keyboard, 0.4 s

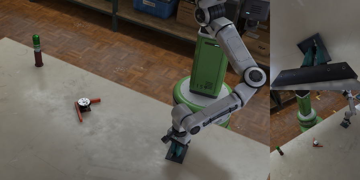R 248 1334 1223, 0 100 0, -78 0 62, 15. Base. Camera 1349, 3 63 78, 100 -5 0

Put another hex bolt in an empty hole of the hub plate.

> r2 x15
